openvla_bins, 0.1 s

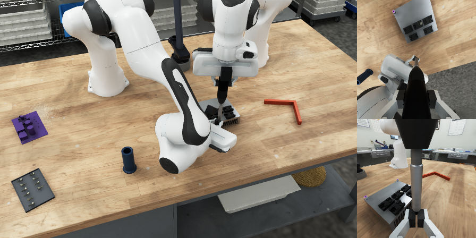R 139 13 1180, 60 -46 65, 80 41 -44, 3. L 145 -118 1070, 0 73 68, 100 3 -3, 33. Camera 917, 0 -74 -68

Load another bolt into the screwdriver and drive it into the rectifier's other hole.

128 128 128 128 128 128 15 128 128 128 128 128 128 0
